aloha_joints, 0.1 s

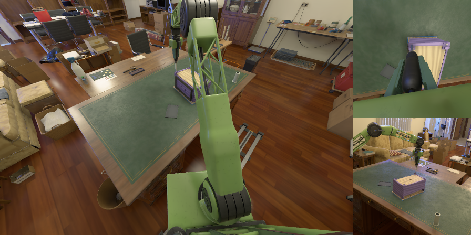R joints -6 47 60 0 72 144, 1049 103 296, 1 0 -100, 67 -74 0, 30. Torso joints 580. Base. Head -5 50. Camera 16 188 737, 64 -6 -77, -9 -100 0
[-0.104, 0.828, 1.051, 0.003, 1.251, 2.514, 0.29, 0.580, 0.000, 0.000, 0.000, -0.088, 0.874]

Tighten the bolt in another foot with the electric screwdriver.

[-0.104, 0.832, 1.052, 0.004, 1.250, 2.514, 0.19, 0.580, 0.000, 0.000, 0.000, -0.089, 0.874]
